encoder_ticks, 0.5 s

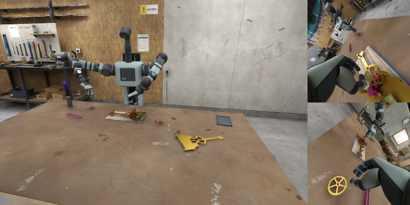R joints 146 73 40 120 47 -23 -95, 421 -254 114, 1 3 -100, 50 86 3, 14, tips 13 26 104, 20 53 105, 5 53 105, -9 34 55. L joints 125 25 26 85 -8 -44 -95, 550 116 92, 13 -8 -99, 6 100 -7, 5, tips 15 -27 90, 15 -53 92, 6 -36 62, -9 -34 55. Torso joints 599. Base. Camera 1681 362 526, -94 -7 -34, -7 100 0
3715,2878,2500,3419,2582,1789,963,14,13,26,104,20,53,105,5,53,105,-9,34,55,3472,2336,2349,3012,1953,1549,972,5,15,-27,90,15,-53,92,6,-36,62,-9,-34,55,599,0,0,2048

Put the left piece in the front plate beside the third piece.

3745,2894,2494,3417,2628,1774,945,14,13,26,104,20,53,105,5,53,105,-9,34,55,3472,2336,2348,3012,1953,1549,972,6,15,-27,90,15,-53,92,6,-37,62,-9,-34,55,599,0,0,2048
